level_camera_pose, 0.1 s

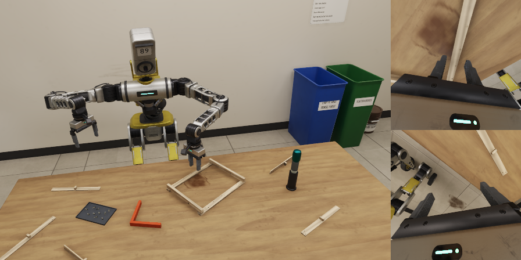R -580 740 1224, 0 100 0, -52 1 -85, 110. L -34 879 1160, 0 100 -1, -68 0 73, 43. Base. Camera 931, -2 50 87, 100 4 0
R355685556500600500448501415110 L492720540500600499432500573043 B500500500

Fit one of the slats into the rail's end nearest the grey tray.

L492718540500600500432500573043
